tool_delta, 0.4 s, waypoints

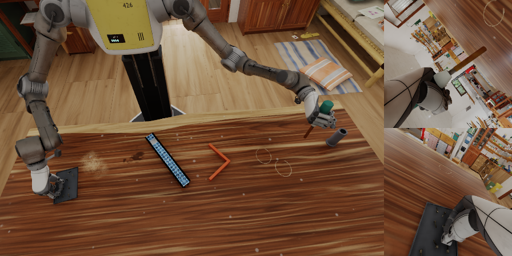R -598 862 269, 10 99 8, -4 8 -100, 0, tips 19 45 122, 19 57 123, 7 48 71, -11 45 63. L 519 607 416, 79 0 -61, 61 0 79, 0, tips 22 -63 116, 21 -39 75, 6 -39 74, -10 -35 69. Base. Camera 869, -2 83 56, 100 2 0

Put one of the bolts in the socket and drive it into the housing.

R501499490500500500500t500503498i500497498m500500500r500499501 L499500500500501500500t501492495i500493484m499489489r500492486 B500500500
